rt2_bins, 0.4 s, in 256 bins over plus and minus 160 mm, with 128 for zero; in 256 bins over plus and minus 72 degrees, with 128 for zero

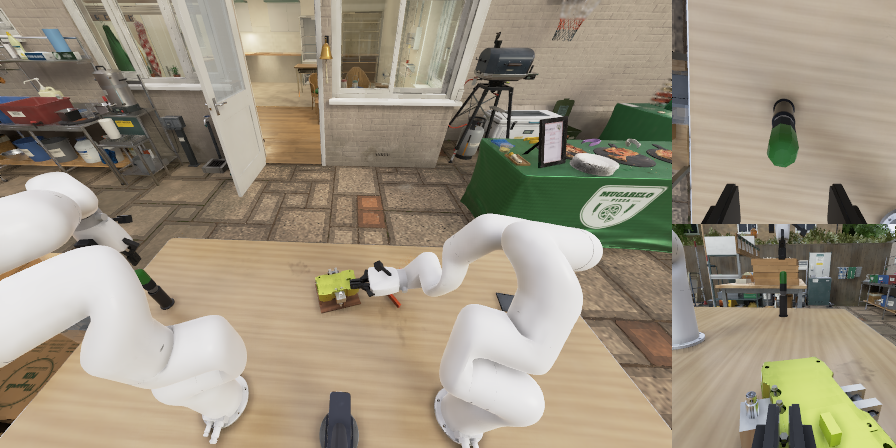R 406 -49 102, -8 99 -12, 100 8 0, 6. L 339 683 281, 0 1 -100, 12 -99 -1, 60. Camera -76 4 816, 75 4 -66, 5 -100 0

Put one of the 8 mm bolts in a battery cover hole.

0 128 128 127 128 128 128 255 128 128 128 128 128 128 84
